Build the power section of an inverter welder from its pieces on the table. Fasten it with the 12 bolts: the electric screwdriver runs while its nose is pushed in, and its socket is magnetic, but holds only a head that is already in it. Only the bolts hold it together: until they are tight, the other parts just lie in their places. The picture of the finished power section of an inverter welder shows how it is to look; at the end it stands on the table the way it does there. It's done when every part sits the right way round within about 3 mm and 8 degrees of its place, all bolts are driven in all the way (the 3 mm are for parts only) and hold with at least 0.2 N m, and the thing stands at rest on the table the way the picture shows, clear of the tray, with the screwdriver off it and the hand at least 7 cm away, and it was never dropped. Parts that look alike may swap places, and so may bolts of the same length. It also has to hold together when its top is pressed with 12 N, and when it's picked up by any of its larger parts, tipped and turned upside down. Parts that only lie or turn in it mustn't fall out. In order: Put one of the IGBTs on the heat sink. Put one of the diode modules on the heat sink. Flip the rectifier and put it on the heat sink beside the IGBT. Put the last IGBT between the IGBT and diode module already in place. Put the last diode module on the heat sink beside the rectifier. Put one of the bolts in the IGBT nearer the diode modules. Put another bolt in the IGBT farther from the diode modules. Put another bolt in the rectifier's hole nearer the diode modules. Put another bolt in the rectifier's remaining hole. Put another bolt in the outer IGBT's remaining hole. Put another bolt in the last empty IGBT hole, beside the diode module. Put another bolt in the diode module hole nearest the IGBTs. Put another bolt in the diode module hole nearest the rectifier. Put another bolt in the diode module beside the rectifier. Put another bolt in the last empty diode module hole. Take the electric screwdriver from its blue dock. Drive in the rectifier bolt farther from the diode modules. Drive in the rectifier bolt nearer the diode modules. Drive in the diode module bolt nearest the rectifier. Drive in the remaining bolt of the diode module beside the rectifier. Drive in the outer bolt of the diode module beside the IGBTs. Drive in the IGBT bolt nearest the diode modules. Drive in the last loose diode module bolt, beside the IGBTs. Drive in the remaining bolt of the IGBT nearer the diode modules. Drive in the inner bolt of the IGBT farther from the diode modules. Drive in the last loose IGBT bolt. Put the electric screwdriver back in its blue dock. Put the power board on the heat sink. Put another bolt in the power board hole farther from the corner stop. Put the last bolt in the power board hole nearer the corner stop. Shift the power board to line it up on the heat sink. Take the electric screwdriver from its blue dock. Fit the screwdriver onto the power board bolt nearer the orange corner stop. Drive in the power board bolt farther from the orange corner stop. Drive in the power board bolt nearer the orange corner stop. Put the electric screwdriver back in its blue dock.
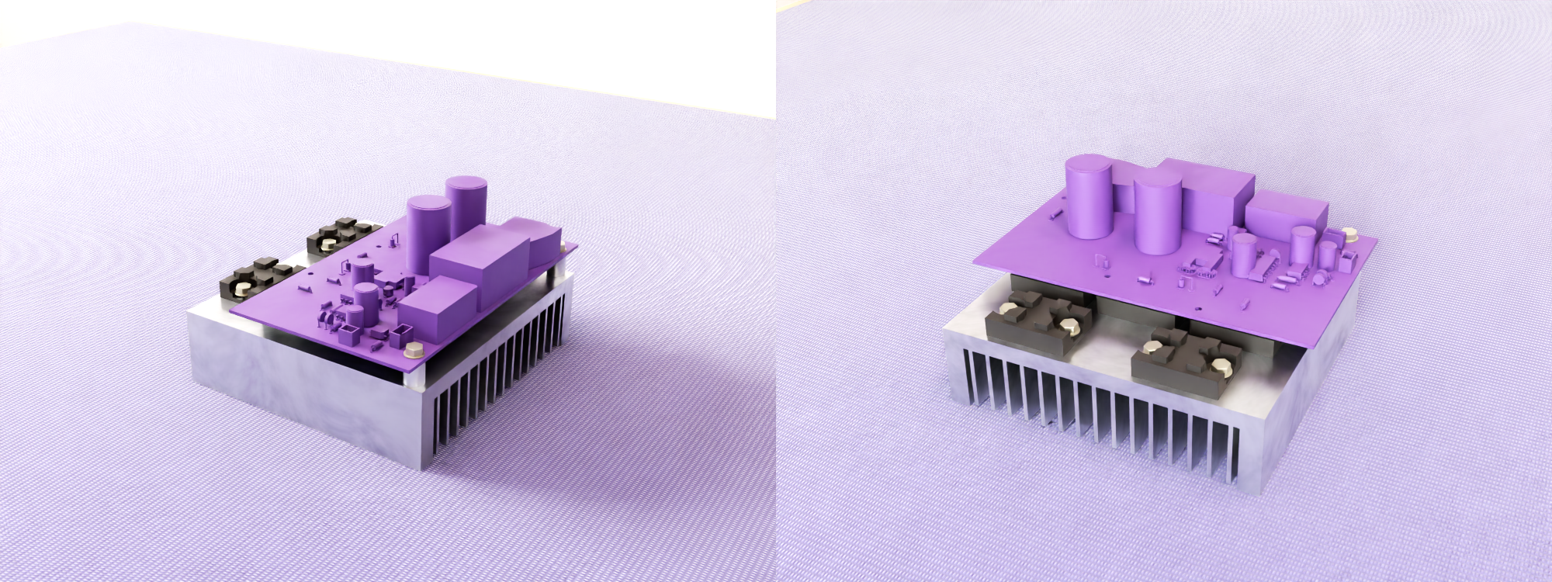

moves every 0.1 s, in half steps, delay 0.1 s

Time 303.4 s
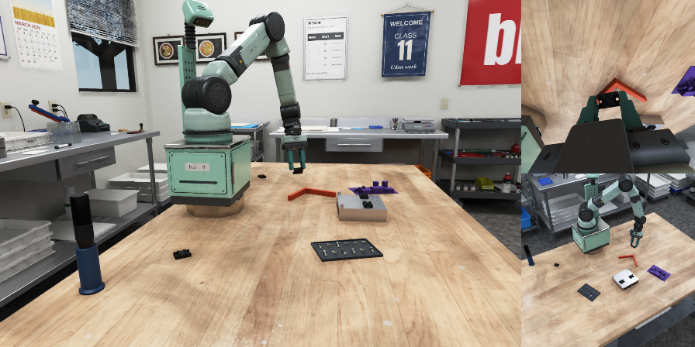C512 R533568583509594469597499525037e505438577

R553490420532564500500
R554490418533562496500
R556492415533564491500
R559496414532564489500
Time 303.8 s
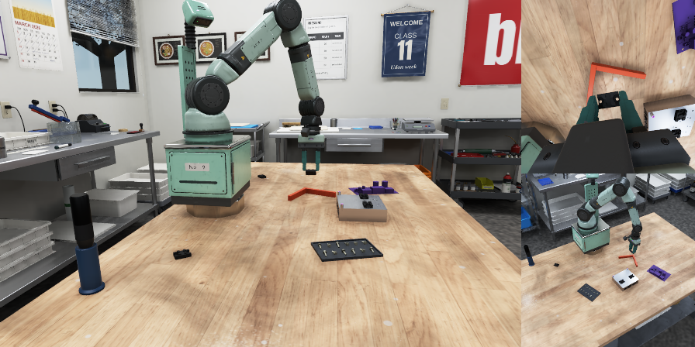C512 R546566564499600493597499474037e518433553

R559500414529562486500
R559502410528562484500
R559504410526562478500
R561504411523564476500
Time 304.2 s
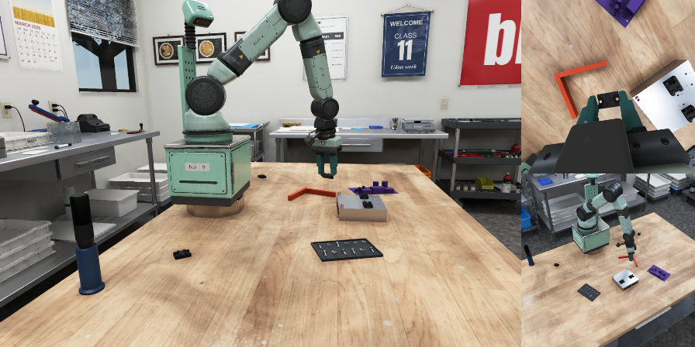C512 R558566546511599512576500435037e523432528

R563506412519564474500
R567506407517564471500
R566508409514562469500
R566508406510562467500
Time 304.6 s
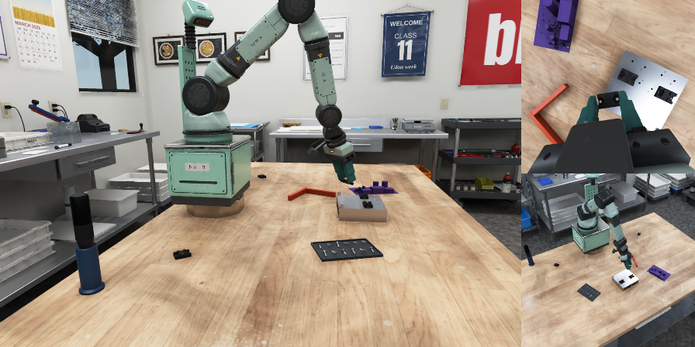C512 R571567527535592515540500408037e525436508

R561512406506560469500
R555518409503556471500
R548522421501548475500
R534522441498536480500
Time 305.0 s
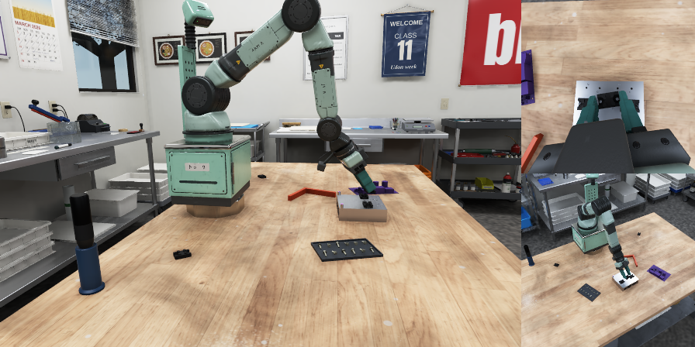C512 R583570508557582499499500400037e528443499

R521518464498524487500
R512516484500512493500
R505510496499504497500
hold
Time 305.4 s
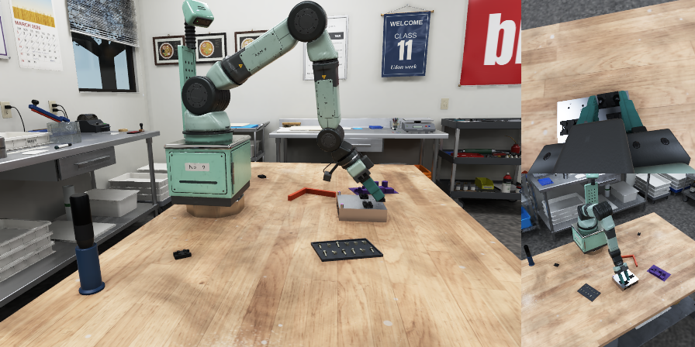C512 R587574502563577490484500401037e532449498

hold
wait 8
R500502500
R498508499
R497510501
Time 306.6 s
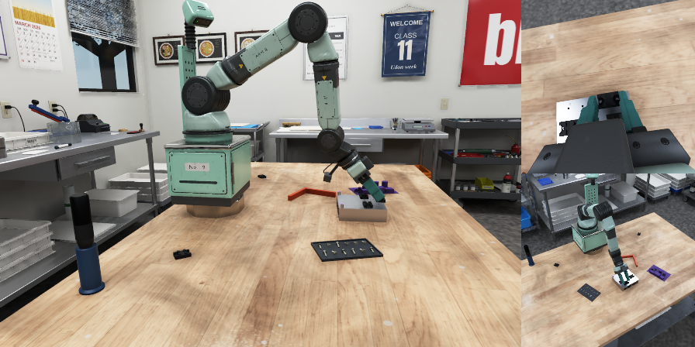C512 R587574502563577490484500401037e532450498

R497512501
R498512503
R499510502e503510490
R500506500
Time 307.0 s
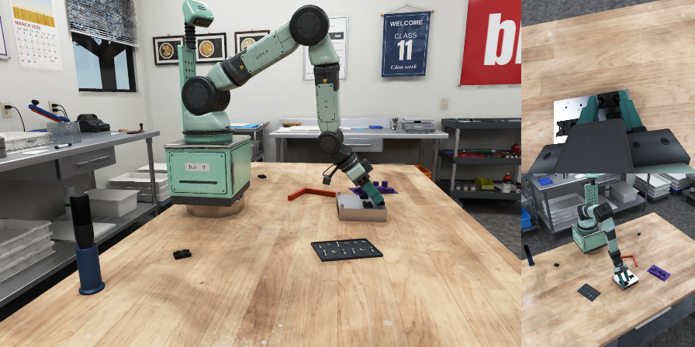C512 R587576502563577490484500401037e533452498

R500504500
R499506502
R499506502
R500508500
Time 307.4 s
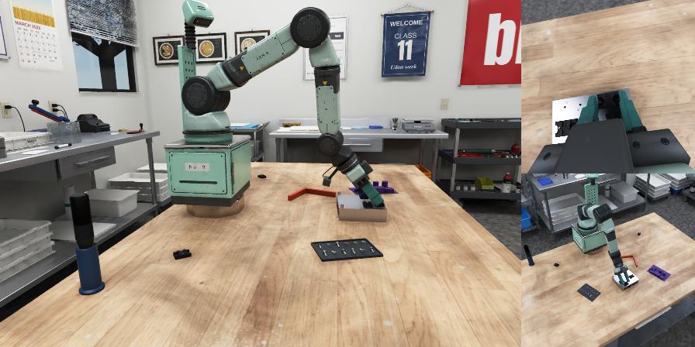C512 R587577502563577490484500401037e533453497

hold
R497508501
R497500501
hold
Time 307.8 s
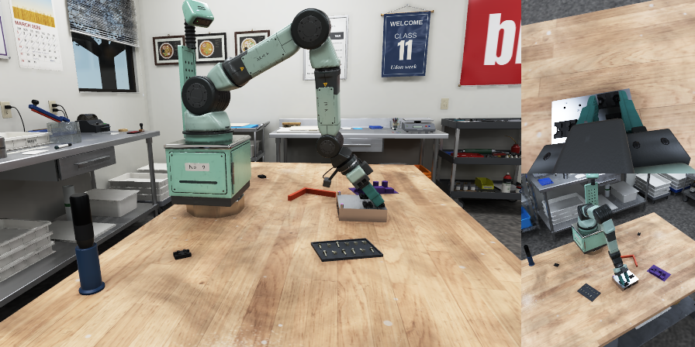C512 R587578502564577490484500401037e534454497

hold
R498502499500500500500
hold
hold
hold
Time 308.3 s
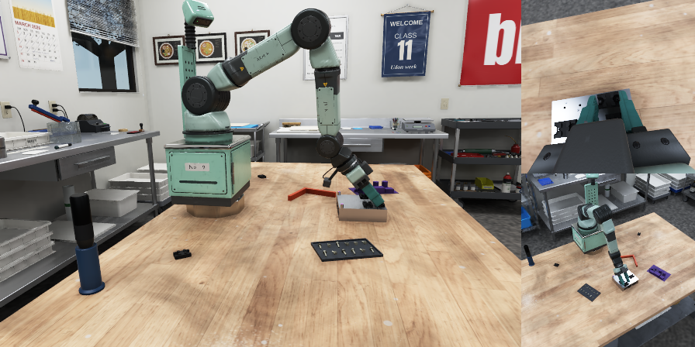C512 R587578502564576490484500401037e534454496

R497500501
R497502501
R497504501
R499508502
hold
hold
R499506502
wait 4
Re507500516
hold
hold
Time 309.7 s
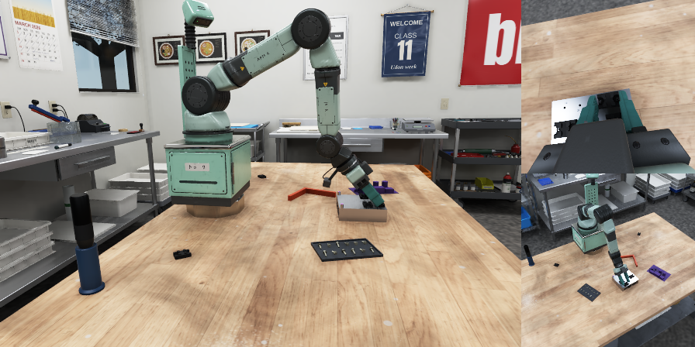C512 R587578502564576490484500401037e534454497

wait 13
R499506502501500503514
R499506502501500503505
hold
hold
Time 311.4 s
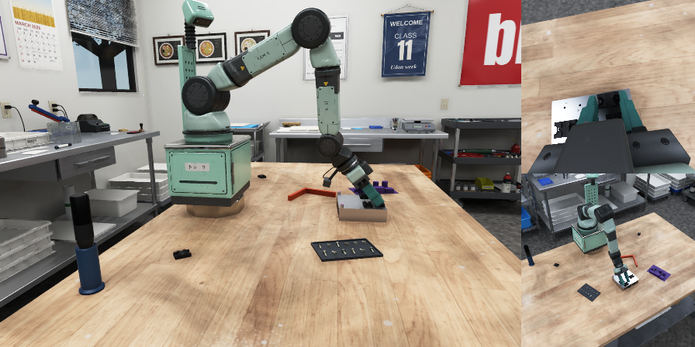C512 R587578502563577490484500401043e534453499

hold
R500498500
R500494500
R500484500
R498476499
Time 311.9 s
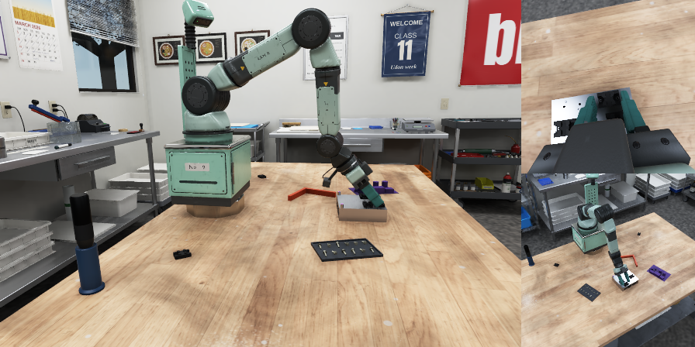C512 R587578502563577490484500401042e534453499

R489472496501498505500
R471474490502496513500
R448478482504494525500
R424486472504490537500
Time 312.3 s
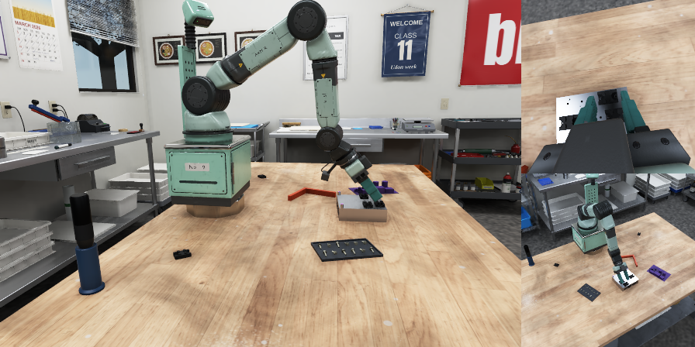C512 R585574502561579491485500401042e531447499

R408492463505488542500
R392498456503486546500
R388500454503486543500
R384498454501486538500
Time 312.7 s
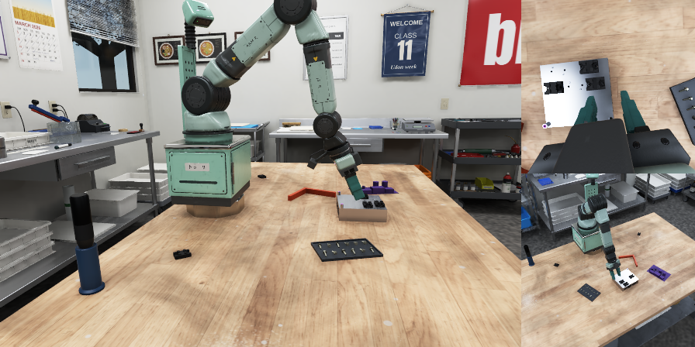C512 R570571496540591497492500400042e522438495

R389496452501486531500
R393496450499484525500
R396498444500484521500
R397500443500484516500
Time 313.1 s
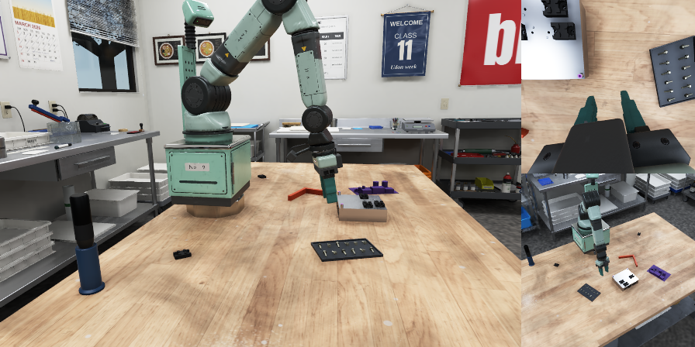C512 R544570485515599500504500400042e514433489

R400500437499486513500
R405498436499486509500
R406500432499486506500
R406502432498486503500
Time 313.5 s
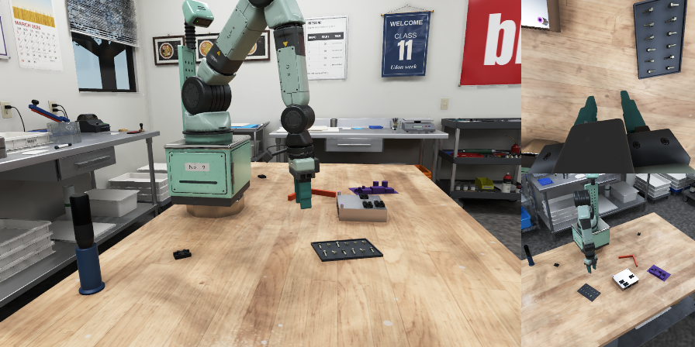C512 R524570472506600501514500401042e505432479

R405504433499486502500
R406506434500486500500
R404506438500486500500
R405506448500488500500
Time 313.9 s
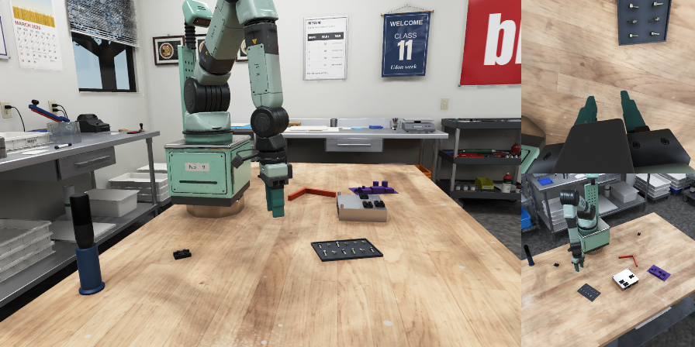C512 R504571458505600501524500403042e489432466

R396506456500488500500
R390506462499488502500
R391506469499486502500
R388506474498486503500
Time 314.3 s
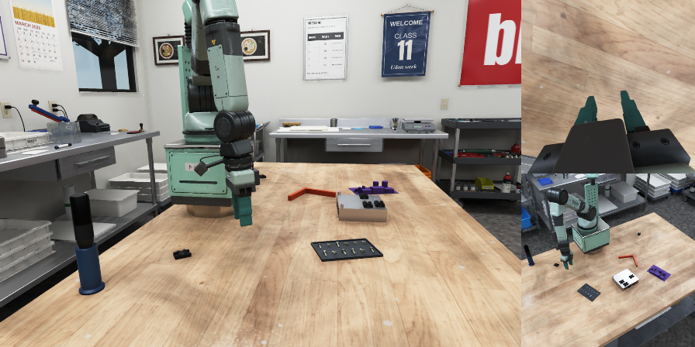C512 R486572449505600502532500405042e471433458

R394508483497488505500
R398512489496488507500
R415518495499490506500
R436520495500492504500
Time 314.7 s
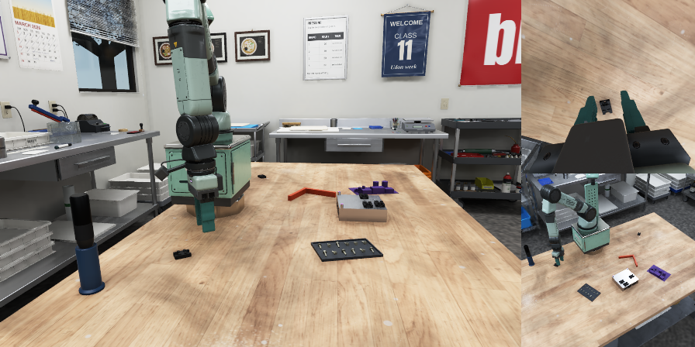C512 R462574444502600500542499409042e457434456

R461520496498494503500
R482518499
R495512501
hold
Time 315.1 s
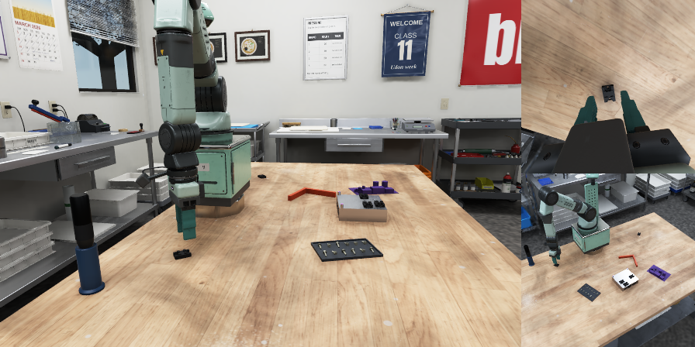C512 R452578444499600499546500411042e455438452

R500502500
hold
hold
hold
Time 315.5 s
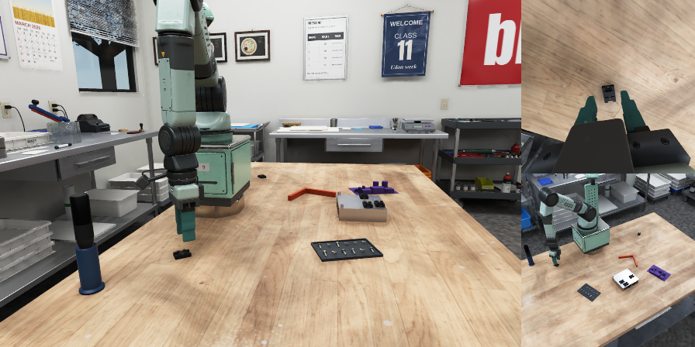C512 R452579444499600499546500411042e456439452

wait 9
R496506500500502500500
R494514499
R490524497500504500500
R490530494501504498500
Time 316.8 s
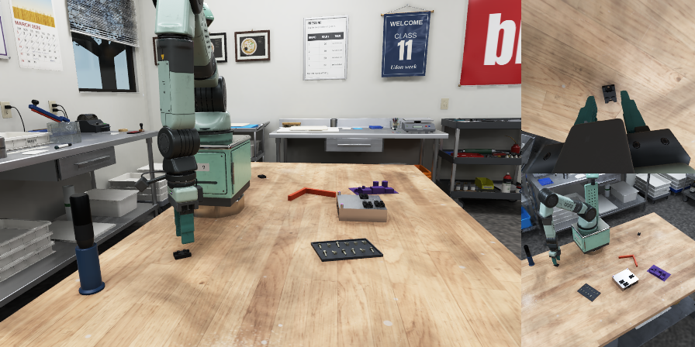C512 R451581444499600499545500411042e456440451

R490534494501504498500
R493532496
R497528498
R498520499
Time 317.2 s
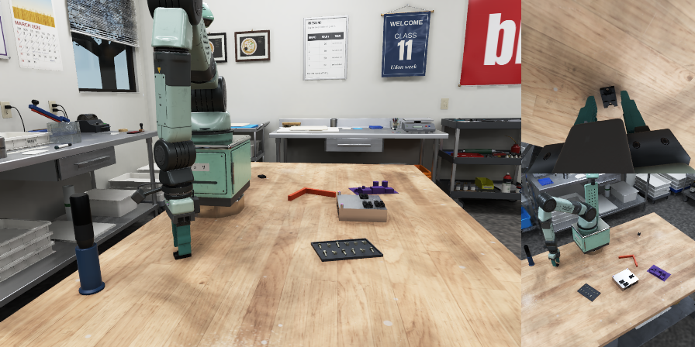C512 R450587443500600500543500410042e455446446

R498514499
R500508500
hold
hold
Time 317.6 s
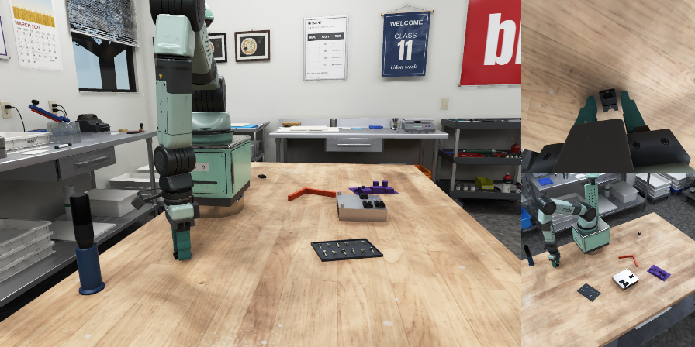C512 R449590443500600500543500410042e457450444

R500500500
R500500500500500500460
R500500500500500500460
R500500500500500500460
hold
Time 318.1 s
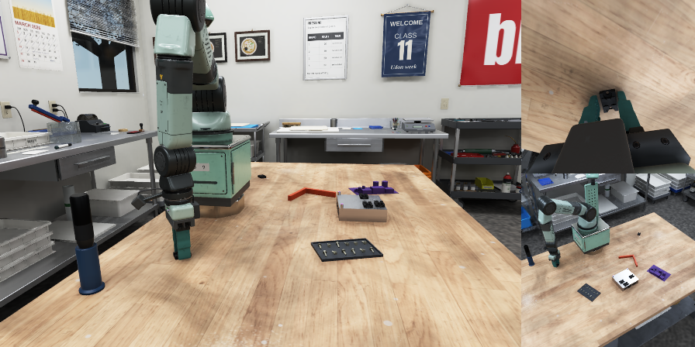C512 R449590443500600500543500410026e457450444

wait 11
R500498500
R500496500
R501488498
R503480499
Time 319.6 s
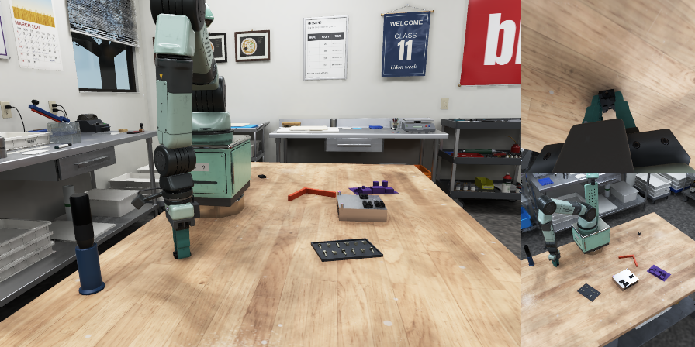C512 R449589443500600500543500410025e457449445

R513474498500498500500
R527474502500496500500
R548474500500492500500
R571478502500486500500
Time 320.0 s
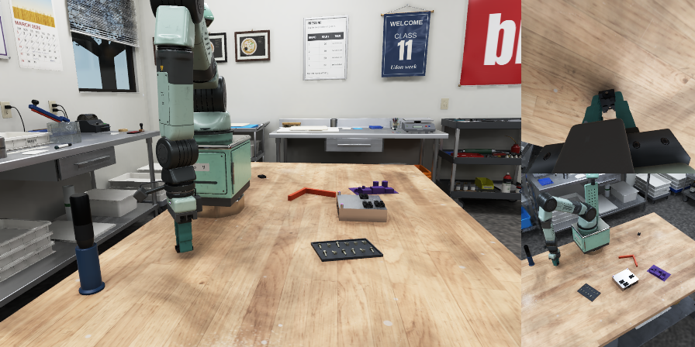C512 R452585442500600499544500410025e457445447

R588482504502482501500
R602484508500482500500
R606486513500482500500
R608488521500480500500
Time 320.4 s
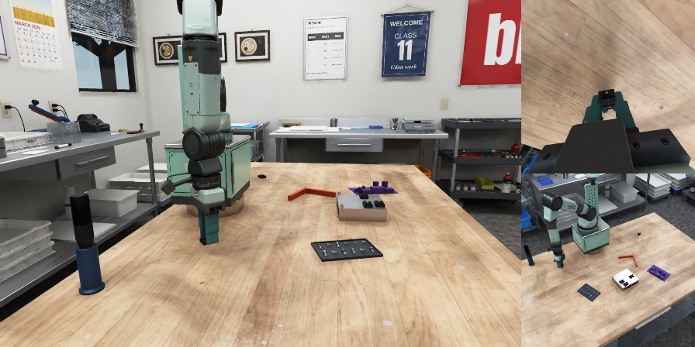C512 R466581443500600500552500415025e470441451

R609490528500480500500
R605490535500482500500
R599492541501484498500
R597492549501482498500
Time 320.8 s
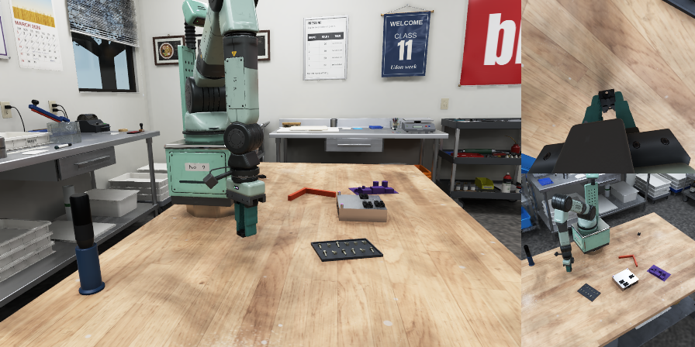C512 R491578449499600499564500424025e487439458

R593492556500482500500
R587492562500482500500
R585490565500482500500
R580488569501482498500
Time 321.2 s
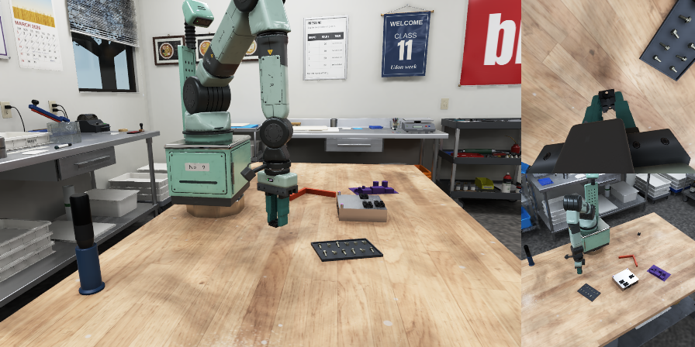C512 R510577460500600500574500432025e501437468

R580488574500480500500
R575492578500478500500
R576492581500478500500
R573492577501478498500
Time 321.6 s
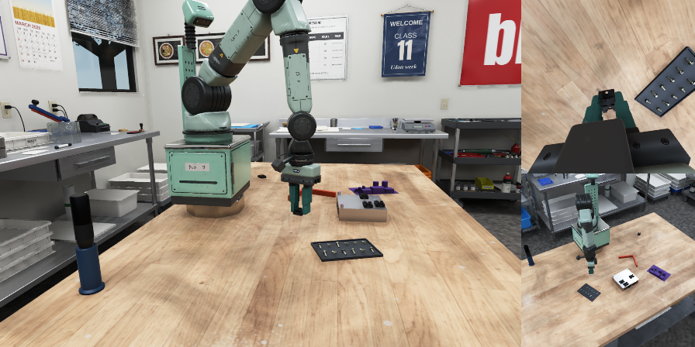C512 R524575473500600499581500442025e512436481

R580492574501478498500
R584494570500478500500
R592496565500478500500e535514543
R597496561500480500500
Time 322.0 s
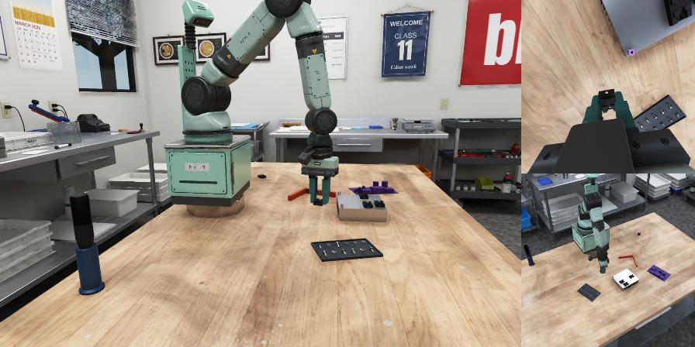C512 R542573490500600499590500457025e519436492

R599498557500480500500
R598498554500480500500
R596500553501478498500
R593504551501480498500
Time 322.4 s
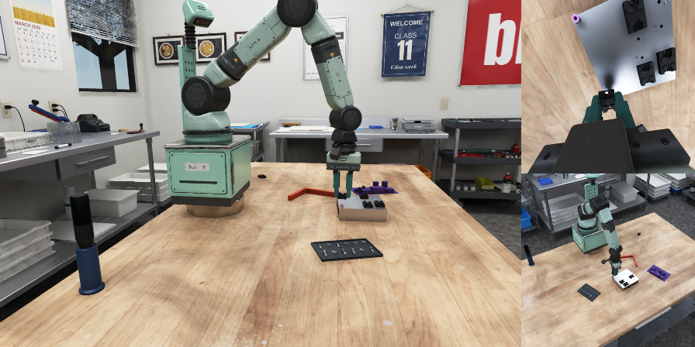C512 R561573502500600499595500470025e526441498

R579508543500484500500
R560512532500488500500
R537512519501492498500
R522514510
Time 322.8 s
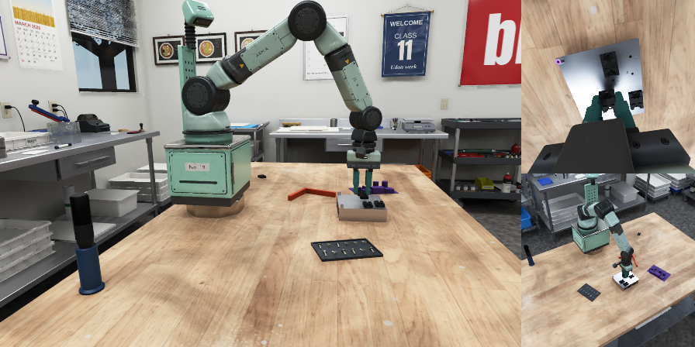C512 R577574511500600500598500482025e532448501

R508510502
R503506499
hold
hold
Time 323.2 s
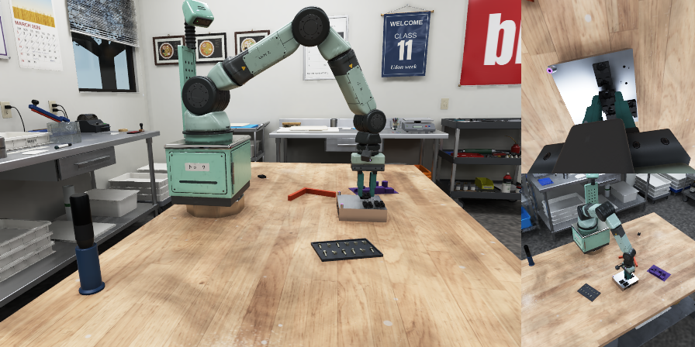C512 R580576513500600500599500483025e534451502

hold
hold
R500500500500498500500
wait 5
R500502500
R498508499
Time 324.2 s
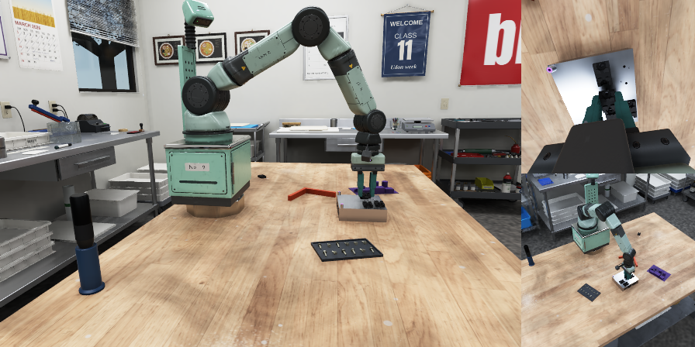C512 R580576513500600500599500484025e534451502

R498512499
R499512497
R501512498
R500510500
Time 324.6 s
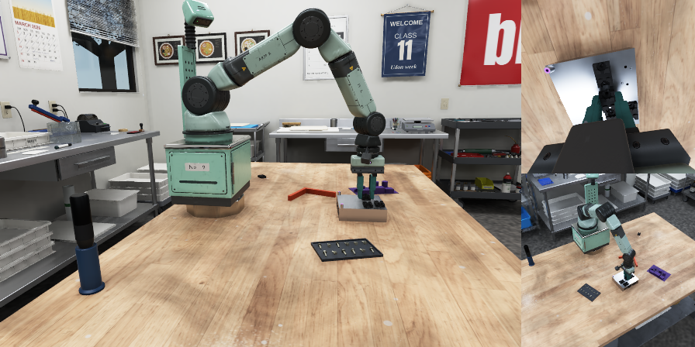C512 R580578513500600500599500484025e535452502

R499508502
R500506500
R500506500
R500506500
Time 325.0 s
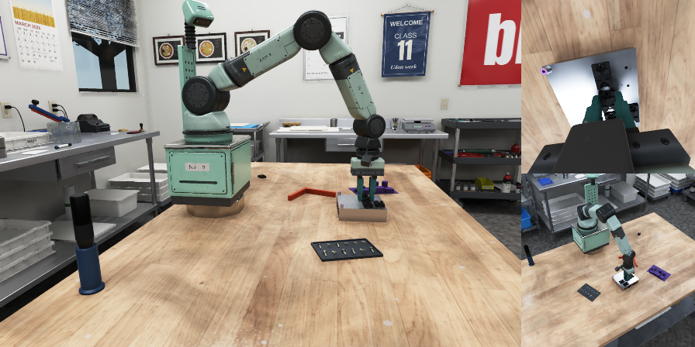C512 R580580512500600500599500484025e535453502

R500506500
R500500500
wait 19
R500500500500500500514
R500500500500500500505
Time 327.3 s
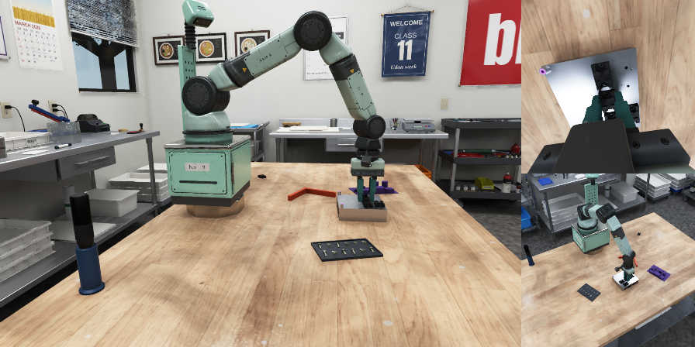C512 R580580512500600500599500484025e535454502

hold
hold
hold
hold
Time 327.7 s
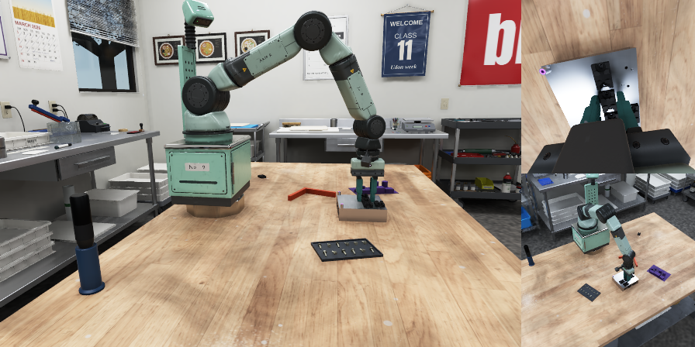C512 R580580512500600500599500484030e535454502

hold
R500496500
R500492500
R499484502
R498478503
R493472512499502502500
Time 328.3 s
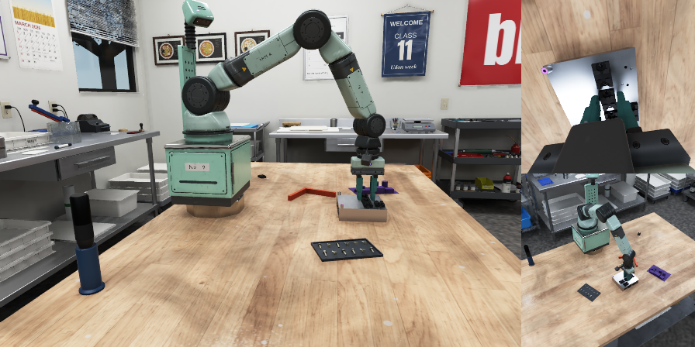C512 R580578513500600500599500484030e535452502

R486472524499506502526
R476476546500510500500
R462482566500512500500
R454488584500514500500
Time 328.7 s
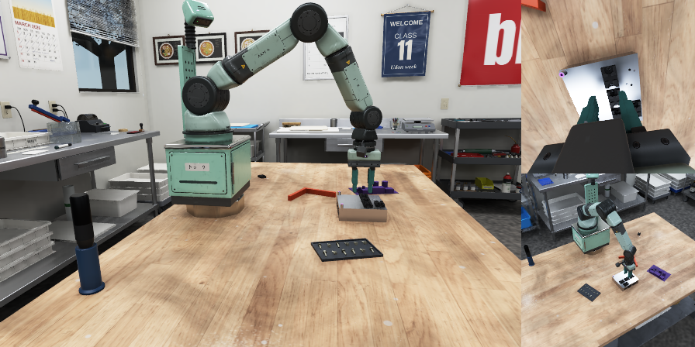C512 R577573517500600500598500480043e532447505

R447492596500518500500
R445494600500518500500
R443496599500518500500
R443498599500518500500
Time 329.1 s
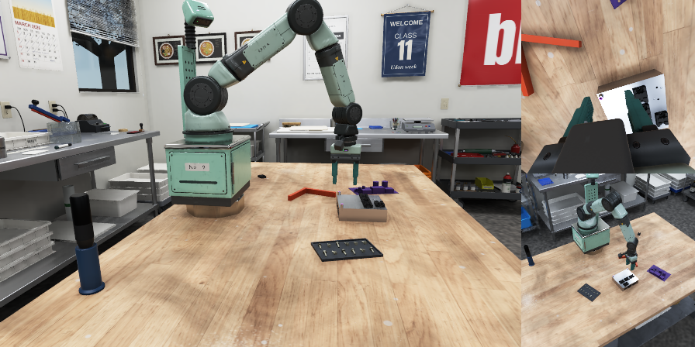C512 R567571536500600500595500469056e530441520

R445498595500518500500
R443496599500518500500
R442496596499518502500
R441496602500518500500
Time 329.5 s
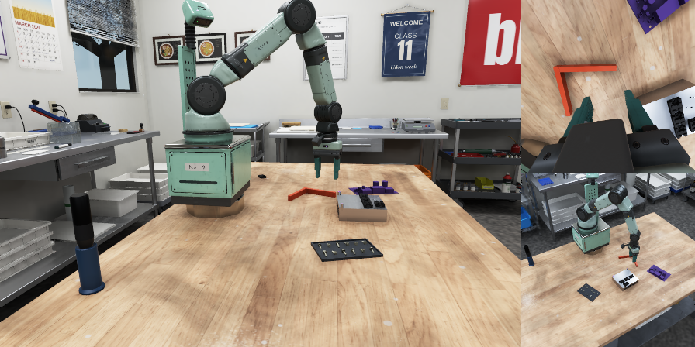C512 R555570555501600500590499457056e526437538

R442498596500518500500
R442500600502518501500
R445502595502518501500
R443502599500518500500
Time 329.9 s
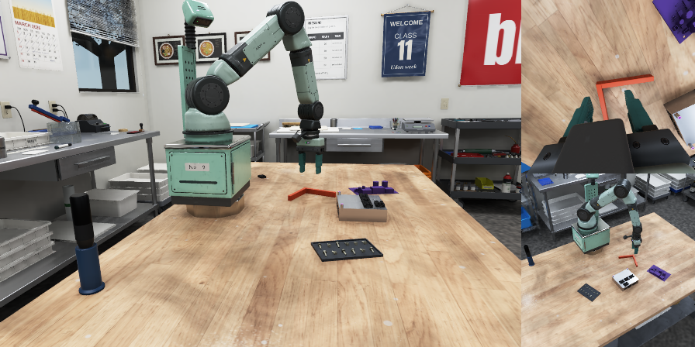C512 R543570576500600500584500446056e519436556

R443502599500518500500
R442502600500518500500
R442502596502518501500
R443502594500518500500
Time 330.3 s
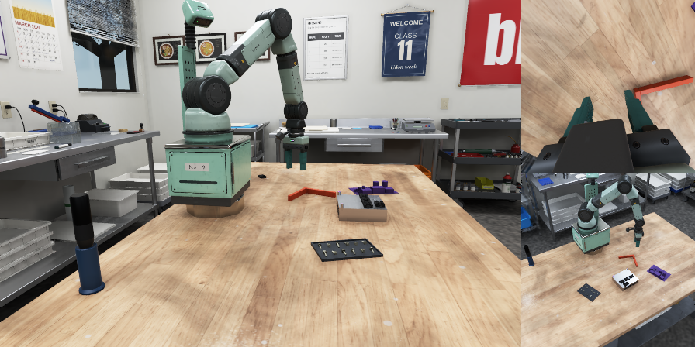C512 R531570596500600500576500435056e510437571

R443502594500518500500
R444504597500518500500
R445508595502520501500
R448510595502518501500
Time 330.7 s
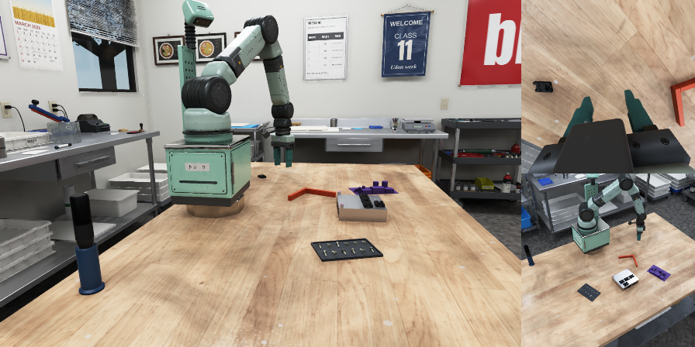C512 R519571616500600499567500426056e499440584

R447510599500518500500
R448512595500518500500
R451514585500516500500
R460518569502512501500
